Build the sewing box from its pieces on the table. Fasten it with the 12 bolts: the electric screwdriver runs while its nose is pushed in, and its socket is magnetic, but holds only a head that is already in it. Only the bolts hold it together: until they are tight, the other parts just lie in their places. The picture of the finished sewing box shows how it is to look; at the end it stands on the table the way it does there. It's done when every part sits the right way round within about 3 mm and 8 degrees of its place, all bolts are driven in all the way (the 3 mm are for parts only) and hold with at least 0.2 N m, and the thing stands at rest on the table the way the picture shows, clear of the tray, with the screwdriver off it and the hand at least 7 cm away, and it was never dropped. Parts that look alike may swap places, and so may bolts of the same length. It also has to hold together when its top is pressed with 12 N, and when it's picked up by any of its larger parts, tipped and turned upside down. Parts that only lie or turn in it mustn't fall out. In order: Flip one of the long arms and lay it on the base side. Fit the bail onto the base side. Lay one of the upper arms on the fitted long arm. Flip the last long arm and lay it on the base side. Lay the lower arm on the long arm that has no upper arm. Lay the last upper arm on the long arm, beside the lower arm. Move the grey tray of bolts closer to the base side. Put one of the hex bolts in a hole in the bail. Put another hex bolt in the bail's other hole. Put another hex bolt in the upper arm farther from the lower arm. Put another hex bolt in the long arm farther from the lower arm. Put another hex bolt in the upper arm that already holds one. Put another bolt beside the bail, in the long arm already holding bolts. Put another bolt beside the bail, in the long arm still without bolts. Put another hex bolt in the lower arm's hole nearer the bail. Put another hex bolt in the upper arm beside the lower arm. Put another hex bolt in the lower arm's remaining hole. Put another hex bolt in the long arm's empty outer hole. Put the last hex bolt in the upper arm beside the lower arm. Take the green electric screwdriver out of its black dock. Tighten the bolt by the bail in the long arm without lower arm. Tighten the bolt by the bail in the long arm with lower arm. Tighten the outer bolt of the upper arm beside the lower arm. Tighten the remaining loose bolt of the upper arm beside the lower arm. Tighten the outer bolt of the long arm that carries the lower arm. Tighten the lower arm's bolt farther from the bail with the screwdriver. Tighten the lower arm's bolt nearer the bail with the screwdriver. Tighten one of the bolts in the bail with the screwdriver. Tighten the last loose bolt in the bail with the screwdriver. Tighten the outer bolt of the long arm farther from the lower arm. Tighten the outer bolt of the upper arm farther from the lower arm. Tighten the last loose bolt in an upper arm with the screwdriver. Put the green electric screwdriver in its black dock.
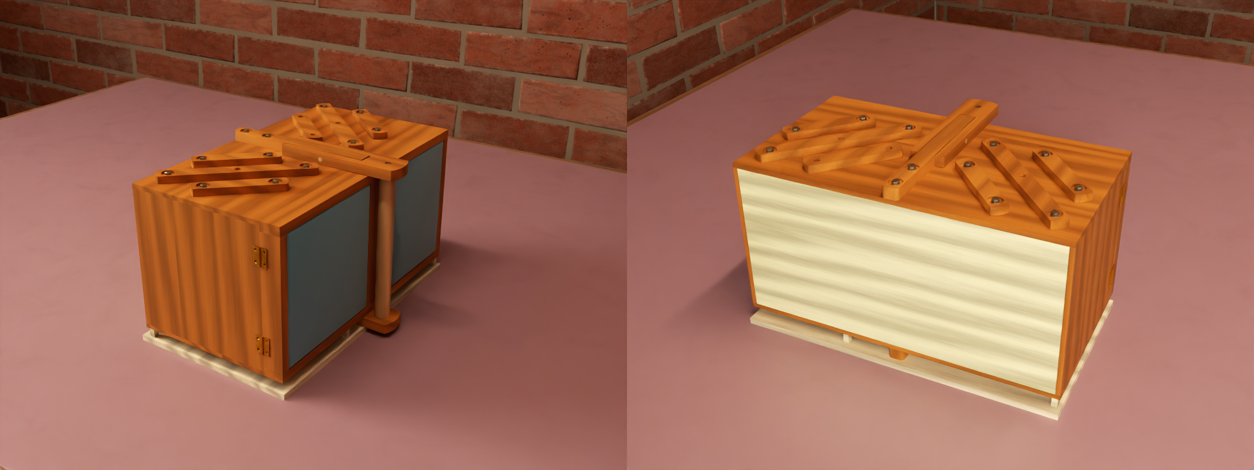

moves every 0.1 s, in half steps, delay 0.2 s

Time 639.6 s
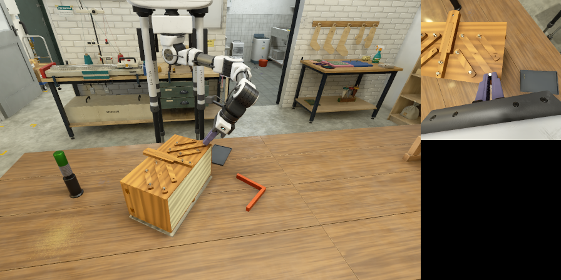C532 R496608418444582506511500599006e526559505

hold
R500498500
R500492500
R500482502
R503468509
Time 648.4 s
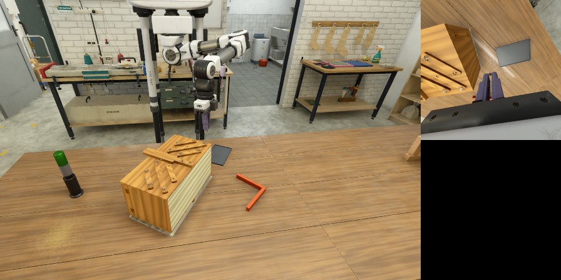C532 R496602439493600500539503592006e533538521

R464500448525496549500
R467530454520498540500
R474544463512500526500e472550449
R485542477506500515500
R494530489
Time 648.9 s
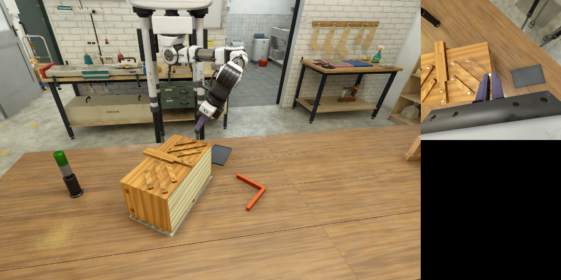C532 R487600426451585519536500593006e525552504

hold
R500504498
hold
R500500502502500500500
hold
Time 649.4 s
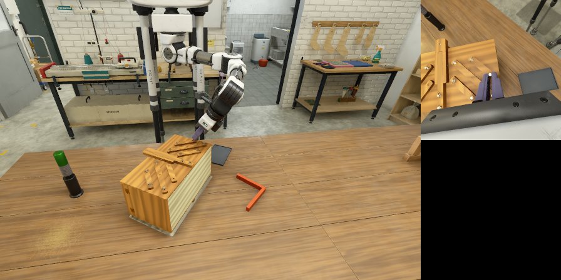C532 R486605424447583520536501593006e524555502

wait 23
R500502498
hold
R500504498
R502506500
R500506500
